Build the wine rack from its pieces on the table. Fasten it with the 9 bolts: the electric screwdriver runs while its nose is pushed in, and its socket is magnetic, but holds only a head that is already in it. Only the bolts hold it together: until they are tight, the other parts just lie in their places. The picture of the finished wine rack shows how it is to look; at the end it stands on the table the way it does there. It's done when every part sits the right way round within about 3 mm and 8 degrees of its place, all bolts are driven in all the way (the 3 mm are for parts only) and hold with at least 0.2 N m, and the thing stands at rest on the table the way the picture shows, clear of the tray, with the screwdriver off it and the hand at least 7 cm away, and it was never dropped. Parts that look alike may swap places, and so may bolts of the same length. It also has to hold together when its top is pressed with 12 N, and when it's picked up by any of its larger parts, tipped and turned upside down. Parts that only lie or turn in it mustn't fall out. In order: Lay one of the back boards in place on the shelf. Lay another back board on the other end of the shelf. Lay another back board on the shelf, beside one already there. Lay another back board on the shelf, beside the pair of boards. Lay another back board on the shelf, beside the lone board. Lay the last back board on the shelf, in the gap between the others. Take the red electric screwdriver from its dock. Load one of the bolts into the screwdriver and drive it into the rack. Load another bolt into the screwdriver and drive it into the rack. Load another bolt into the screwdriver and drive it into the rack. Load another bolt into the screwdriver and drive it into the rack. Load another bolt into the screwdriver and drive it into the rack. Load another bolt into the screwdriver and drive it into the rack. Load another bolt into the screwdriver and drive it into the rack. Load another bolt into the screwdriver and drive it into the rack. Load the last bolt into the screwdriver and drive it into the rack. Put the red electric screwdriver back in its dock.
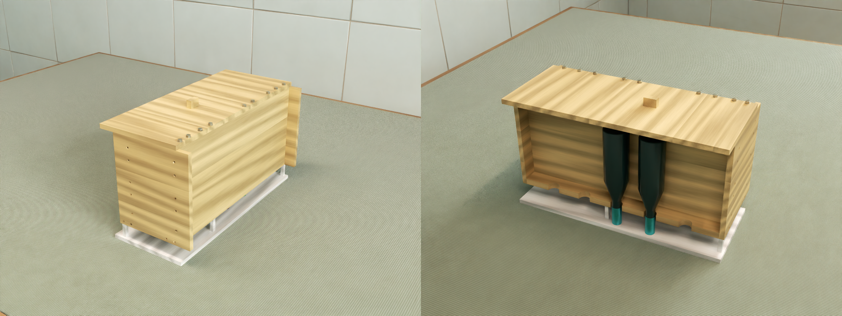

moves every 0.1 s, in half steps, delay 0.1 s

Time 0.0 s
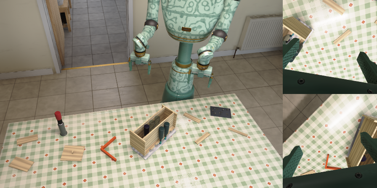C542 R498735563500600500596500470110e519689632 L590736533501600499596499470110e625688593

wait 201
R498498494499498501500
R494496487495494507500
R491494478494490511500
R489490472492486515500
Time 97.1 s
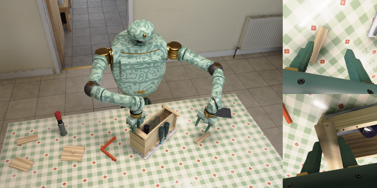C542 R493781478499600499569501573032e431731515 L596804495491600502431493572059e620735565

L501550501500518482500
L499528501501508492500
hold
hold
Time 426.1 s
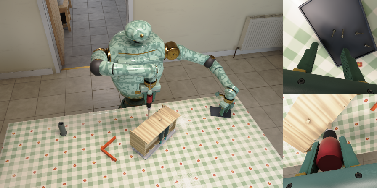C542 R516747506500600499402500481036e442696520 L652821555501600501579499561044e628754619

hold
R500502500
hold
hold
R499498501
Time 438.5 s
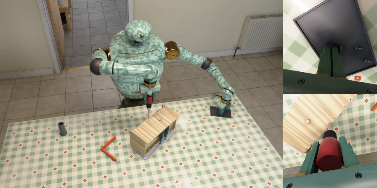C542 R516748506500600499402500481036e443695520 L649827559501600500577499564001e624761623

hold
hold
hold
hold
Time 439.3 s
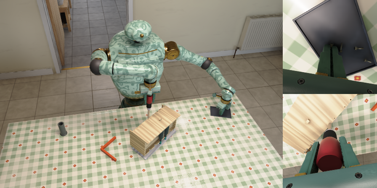C542 R516748506500600499402500481036e443695520 L649827559501600500577499564002e624761623

R500492500
hold
hold
hold
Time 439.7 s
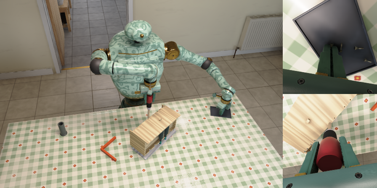C542 R516747506500600500402500481036e443695521 L649827559501600500577499564002e624761623

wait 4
R500500497
hold
R500498497
hold
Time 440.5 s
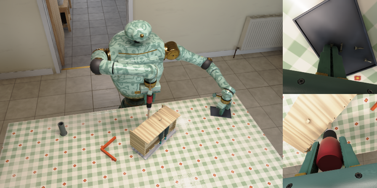C542 R516747505500600500402500481036e443695521 L649827559501600500577499564002e624761623

R502500496
hold
R501500499
R499500501
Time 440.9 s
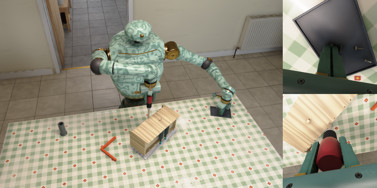C542 R516747505500600501402500481036e443695521 L649827559501600500577499564002e624761623

R498500504
R499500501
hold
hold
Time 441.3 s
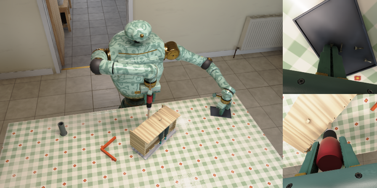C542 R516747506500600500402500481036e443695521 L649827559501600500577499564002e624761623

hold
hold
R501498501
R504500502
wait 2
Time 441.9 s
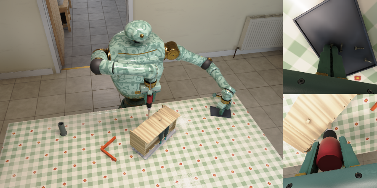C542 R516747506500600500402500481036e444695521 L649827559501600500577499564002e624761623

R503498500
hold
R500500500
R497500500
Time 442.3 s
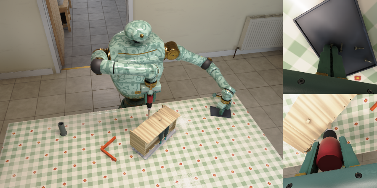C542 R516747506499600500402499481036e444695521 L649827559501600500577499564002e624761623

hold
hold
hold
hold
Re497488505
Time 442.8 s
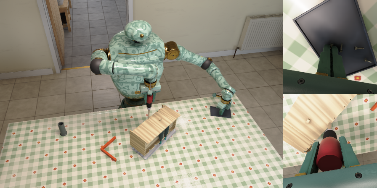C542 R516747506500600500402500481036e443695521 L649827559501600500577499564002e624761623

R497498500
R497500500
R496498498
R497500497
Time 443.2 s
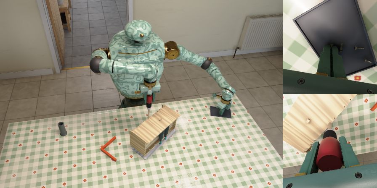C542 R516747506501600500402501481036e442693521 L649827559501600500577499564002e624761623

R497498497
hold
hold
R501500501
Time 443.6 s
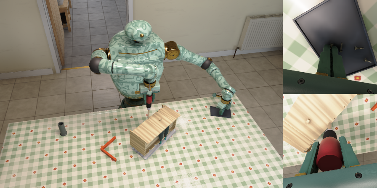C542 R515747505501600500402501481036e442693521 L649827559501600500577499564002e624761623

R503500503
hold
hold
hold
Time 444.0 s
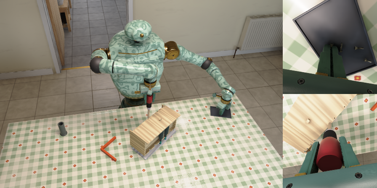C542 R516747506500600500402500481036e443693521 L649827559501600500577499564002e624761623

hold
hold
R499502501
R499506501
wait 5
R500506500
